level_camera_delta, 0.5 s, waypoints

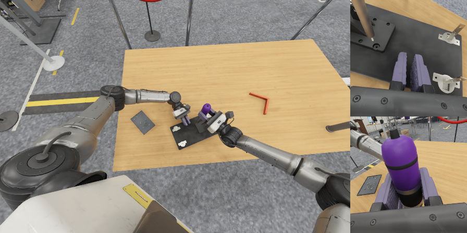R 143 533 237, -67 -1 74, 74 0 67, 36. L 74 702 235, 48 45 -75, -84 0 -54, 11. Base. Head 34 68. Camera 1503, 0 93 37, 100 0 0

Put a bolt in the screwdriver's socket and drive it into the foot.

R499514499500500500465 L500510501501500501500 B500500500
